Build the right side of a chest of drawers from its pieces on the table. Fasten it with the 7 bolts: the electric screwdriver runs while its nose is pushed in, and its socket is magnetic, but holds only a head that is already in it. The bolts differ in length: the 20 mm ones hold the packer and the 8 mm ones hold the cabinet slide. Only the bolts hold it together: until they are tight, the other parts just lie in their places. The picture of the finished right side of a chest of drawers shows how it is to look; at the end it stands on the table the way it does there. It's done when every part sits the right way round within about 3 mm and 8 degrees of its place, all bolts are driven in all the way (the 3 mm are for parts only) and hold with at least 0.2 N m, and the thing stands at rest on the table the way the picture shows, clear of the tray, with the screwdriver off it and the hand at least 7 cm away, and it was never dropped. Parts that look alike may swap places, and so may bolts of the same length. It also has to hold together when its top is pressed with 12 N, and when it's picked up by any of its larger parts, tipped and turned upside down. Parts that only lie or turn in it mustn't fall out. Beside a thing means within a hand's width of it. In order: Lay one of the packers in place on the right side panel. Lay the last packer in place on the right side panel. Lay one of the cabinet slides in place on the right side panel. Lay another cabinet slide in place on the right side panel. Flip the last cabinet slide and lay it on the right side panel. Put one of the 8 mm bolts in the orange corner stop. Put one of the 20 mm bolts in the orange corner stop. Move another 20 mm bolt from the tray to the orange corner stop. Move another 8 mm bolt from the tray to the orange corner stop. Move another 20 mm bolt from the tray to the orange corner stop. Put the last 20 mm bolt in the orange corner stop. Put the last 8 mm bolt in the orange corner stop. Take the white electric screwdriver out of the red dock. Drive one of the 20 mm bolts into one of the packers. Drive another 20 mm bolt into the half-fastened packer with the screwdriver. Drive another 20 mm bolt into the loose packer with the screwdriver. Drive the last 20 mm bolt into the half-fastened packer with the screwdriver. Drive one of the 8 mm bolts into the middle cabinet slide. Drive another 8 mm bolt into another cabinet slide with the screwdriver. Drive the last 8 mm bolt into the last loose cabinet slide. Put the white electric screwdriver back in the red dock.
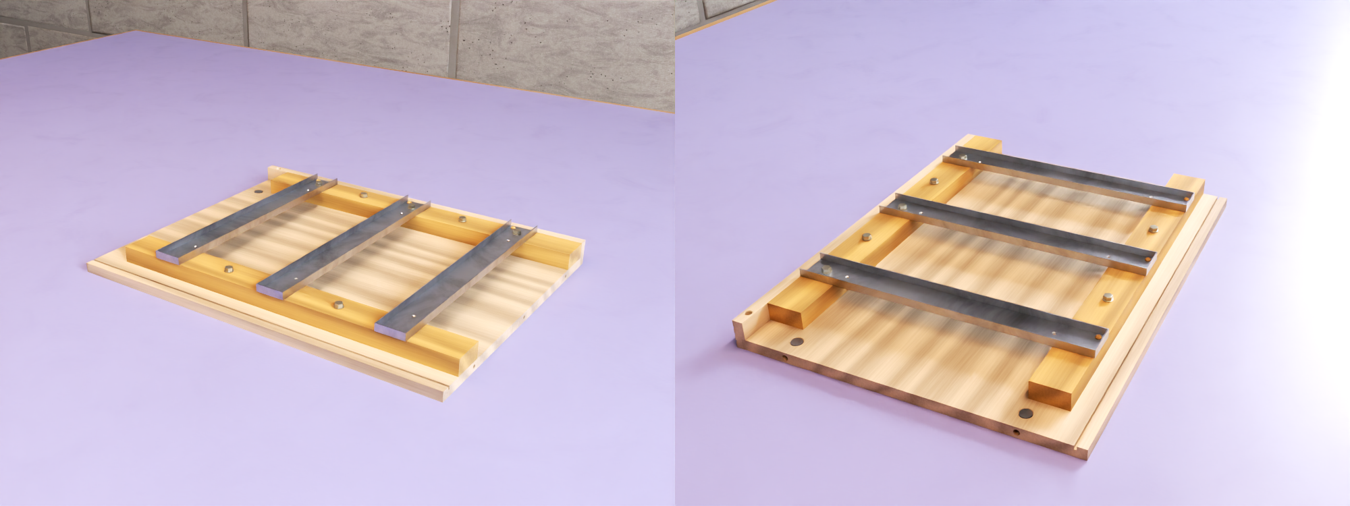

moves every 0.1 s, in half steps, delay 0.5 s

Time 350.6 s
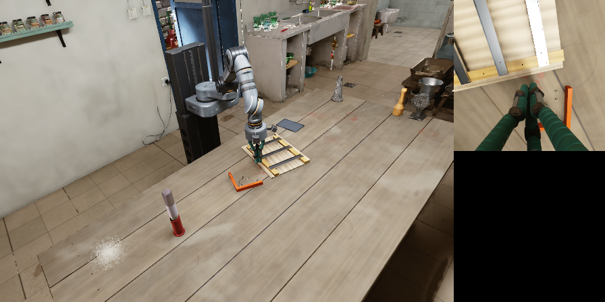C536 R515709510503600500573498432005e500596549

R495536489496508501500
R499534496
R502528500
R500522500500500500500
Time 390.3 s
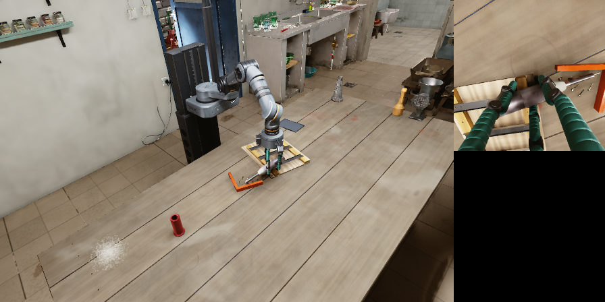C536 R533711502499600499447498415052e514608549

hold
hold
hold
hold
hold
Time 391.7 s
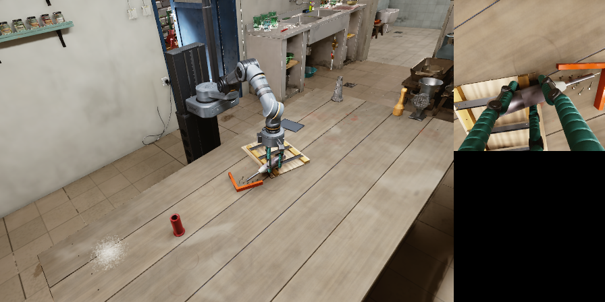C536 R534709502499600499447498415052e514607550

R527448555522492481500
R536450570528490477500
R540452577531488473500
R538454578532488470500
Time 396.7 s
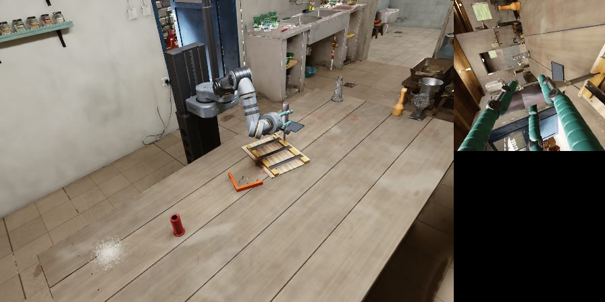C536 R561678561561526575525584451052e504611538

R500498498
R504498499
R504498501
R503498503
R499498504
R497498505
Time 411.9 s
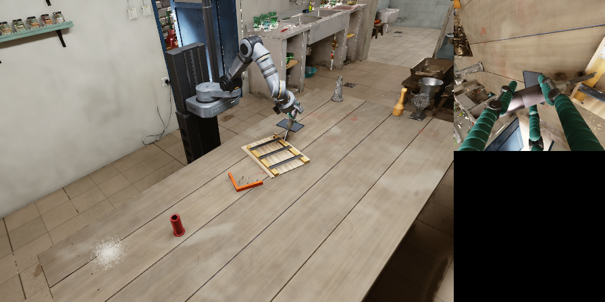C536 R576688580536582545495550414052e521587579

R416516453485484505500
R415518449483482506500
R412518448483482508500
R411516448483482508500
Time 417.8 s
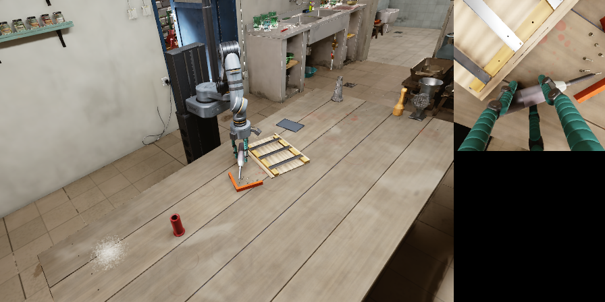C536 R500714531500600502539501408052e494589558

R498498490
R499498496
R500496498
hold
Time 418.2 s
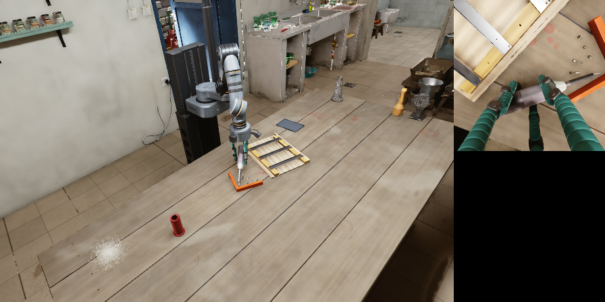C536 R499714526500600502539502408052e493590555

hold
R500498500
hold
hold
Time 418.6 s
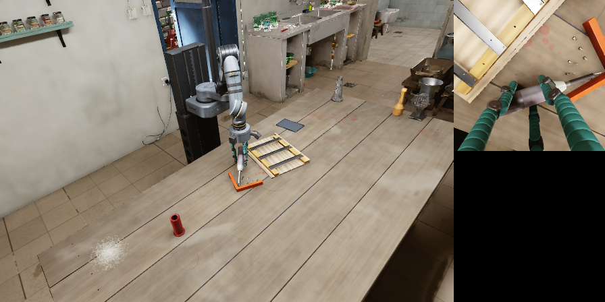C536 R499714524500600501539501408052e493590554

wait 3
R500494498504500499500
R498482492514500499500
R497470484522498497500
R498466480526500496500
R498466480528500496500
R497468478528500496500
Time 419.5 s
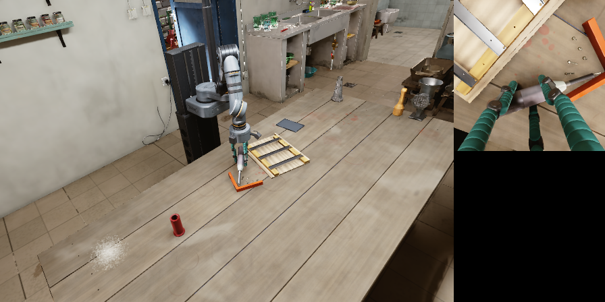C536 R499714524501600503539502408052e493591554

R497470476526500496500
R496472474526502496500
R501474475523504495500
R516484482514516497500
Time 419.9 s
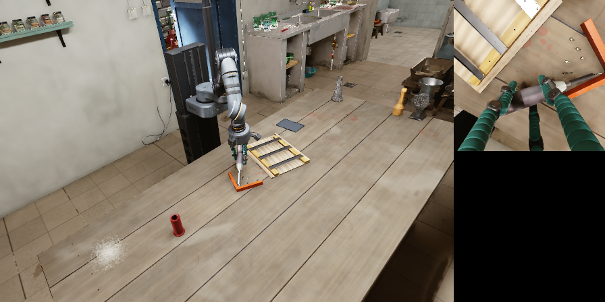C536 R498707520502598522540519410052e489594546

R532496487504526499500
R536500488498530498500
R536500486498530498500
R535498482500530498500
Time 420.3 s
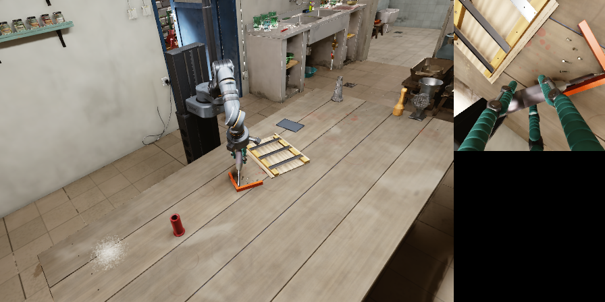C536 R498701515505591541540536416052e485604534

R534498480500530498500
R532500478498530498500
R532500477498530498500
R531498475498528498500
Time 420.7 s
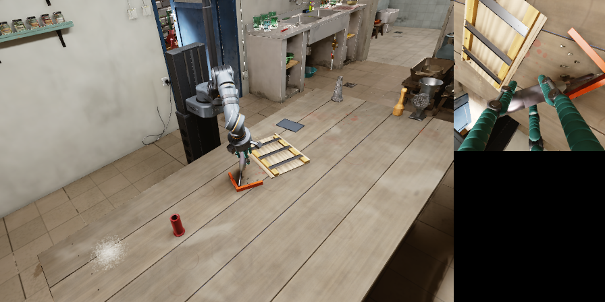C536 R505701512514590541520538410052e485606533

R529498473498528498500
R526500472498530498500
R522500470498530498500
R520498469498530498500
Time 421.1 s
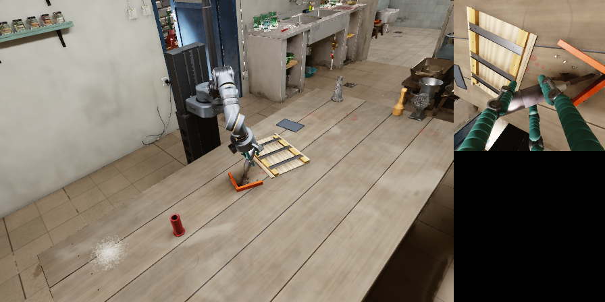C536 R512701508523590536497538407052e486607533

R519498465498530498500
R519498465498530500500
R513498468498526500500
R505500478496516501500
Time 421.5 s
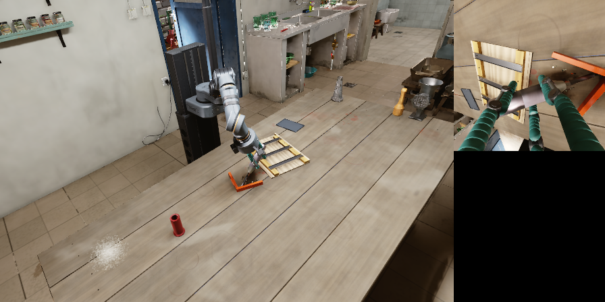C536 R518701502531590529477537410052e487608533

R497504486495504503500
R492508492494498508500
R492514494490496512500
R495518497487496517500
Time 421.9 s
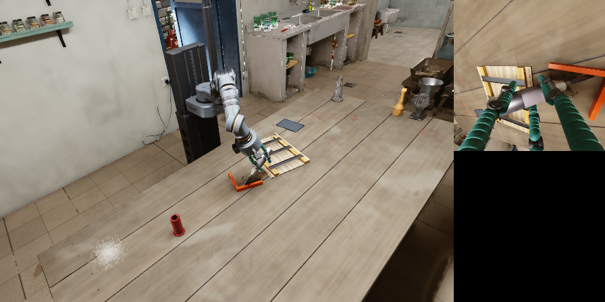C536 R522701496537590523459538417052e487609532

R498520498486494520500
R500522498484496520500
R499524496484496522500
R500524498486494521500
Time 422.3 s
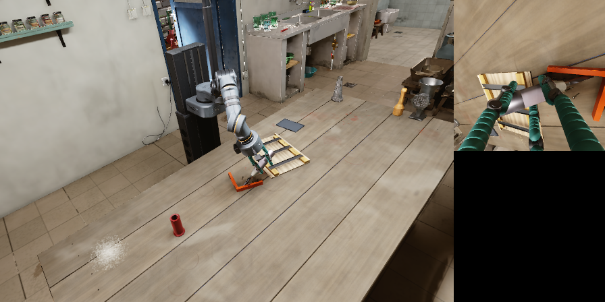C536 R523703495534592519452535419052e489610533

R497526497486494521500
R497526497486496520500
R497526497485496518500
R495526495487494517500
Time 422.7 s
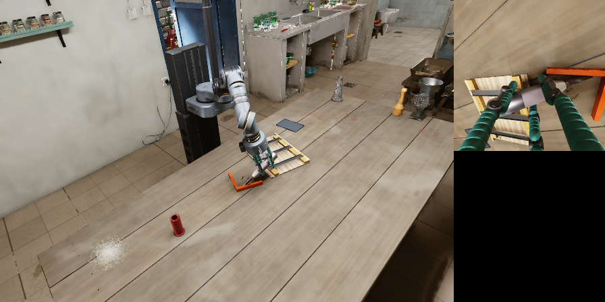C536 R525707496522597512449522417052e497609538

R495522495489494517500
R492514494
R490504492497496503500
hold
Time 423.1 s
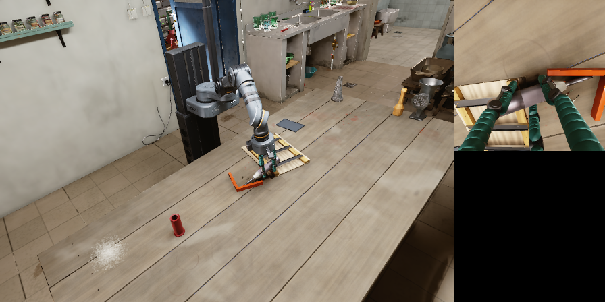C536 R527713497507600504446507416052e505609542

R490500492
hold
hold
R492496494
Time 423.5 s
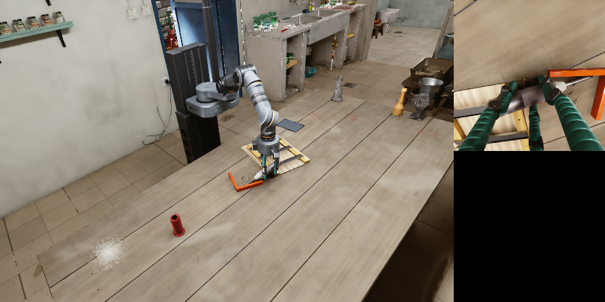C536 R528716497499600500446500416052e510611544

R495494495
R497494497
R500496498
R503496503
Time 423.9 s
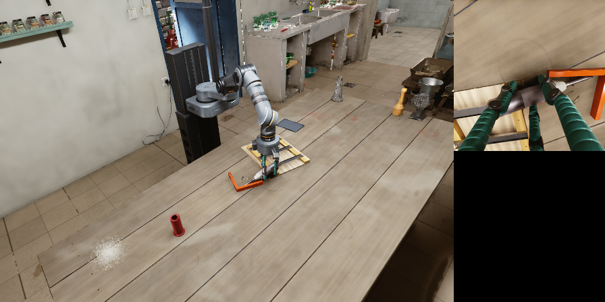C536 R528716497499600500446499416052e510611544

R508494506
R513490511
R518488515
R518482516
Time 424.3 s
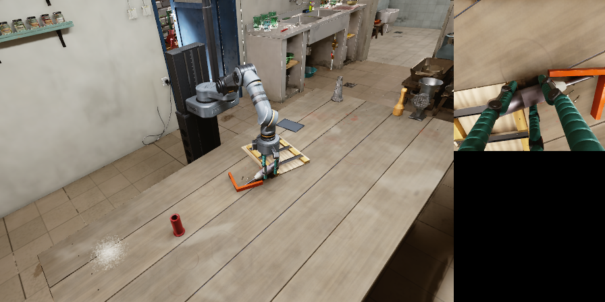C536 R529715498500600500446500416052e510610544

R516478515
R511482512
R508488506
hold
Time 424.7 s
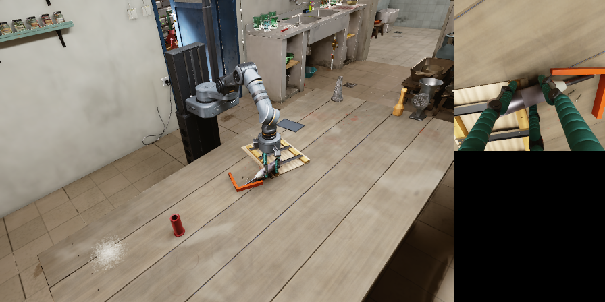C536 R531714499500600499448499415052e512609546

R500496502
hold
hold
hold
